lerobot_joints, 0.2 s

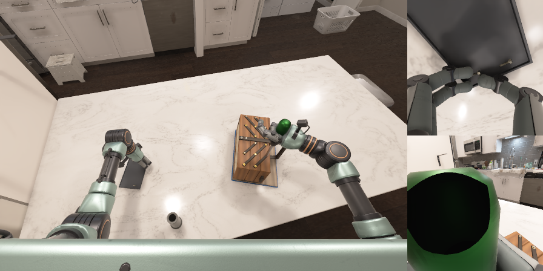R joints -9 34 105 118 -48 6, 504 -193 299, 57 82 -4, 82 -57 -1, 0, tips 0 6 136, 12 -31 59, -12 -31 61. L joints 12 10 75 16 -83 -133, 495 289 4, 7 -10 -99, 64 77 -3, 6, tips 0 12 129, 12 -11 130, -12 -11 130. Torso joints 796. Base. Head 0 56. Camera 122 1 786, 56 0 -83, 0 -100 0
{"right_j1.pos": -9.5, "right_j2.pos": 33.6, "right_j3.pos": 104.7, "right_j4.pos": 117.8, "right_j5.pos": -47.6, "right_j6.pos": 6.3, "right_grip.pos": 0, "right_thumb_x.pos": 0.0, "right_thumb_y.pos": 6.4, "right_thumb_z.pos": 136.3, "right_index_x.pos": 11.5, "right_index_y.pos": -30.5, "right_index_z.pos": 59.0, "right_middle_x.pos": -11.5, "right_middle_y.pos": -30.7, "right_middle_z.pos": 60.7, "left_j1.pos": 11.9, "left_j2.pos": 10.0, "left_j3.pos": 75.0, "left_j4.pos": 15.7, "left_j5.pos": -83.2, "left_j6.pos": -132.8, "left_grip.pos": 5, "left_thumb_x.pos": 0.0, "left_thumb_y.pos": 12.1, "left_thumb_z.pos": 129.5, "left_index_x.pos": 11.5, "left_index_y.pos": -11.0, "left_index_z.pos": 130.2, "left_middle_x.pos": -11.5, "left_middle_y.pos": -10.8, "left_middle_z.pos": 130.4, "t1.pos": 795.9, "forward.pos": 0.0, "left.pos": 0.0, "turn_left.pos": 0.0, "pan.pos": 0.1, "tilt.pos": 56.0}

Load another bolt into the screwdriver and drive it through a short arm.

{"right_j1.pos": -9.6, "right_j2.pos": 32.8, "right_j3.pos": 103.4, "right_j4.pos": 119.1, "right_j5.pos": -48.2, "right_j6.pos": 4.2, "right_grip.pos": 0, "right_thumb_x.pos": 0.0, "right_thumb_y.pos": 13.8, "right_thumb_z.pos": 132.8, "right_index_x.pos": 8.5, "right_index_y.pos": 11.5, "right_index_z.pos": 20.3, "right_middle_x.pos": -8.5, "right_middle_y.pos": 11.3, "right_middle_z.pos": 20.0, "left_j1.pos": 12.1, "left_j2.pos": 9.9, "left_j3.pos": 74.7, "left_j4.pos": 15.7, "left_j5.pos": -83.2, "left_j6.pos": -132.9, "left_grip.pos": 1, "left_thumb_x.pos": 0.0, "left_thumb_y.pos": 8.5, "left_thumb_z.pos": 127.5, "left_index_x.pos": 11.5, "left_index_y.pos": -8.5, "left_index_z.pos": 129.2, "left_middle_x.pos": -11.5, "left_middle_y.pos": -8.3, "left_middle_z.pos": 129.4, "t1.pos": 795.5, "forward.pos": 0.0, "left.pos": 0.0, "turn_left.pos": 0.0, "pan.pos": 0.1, "tilt.pos": 56.1}
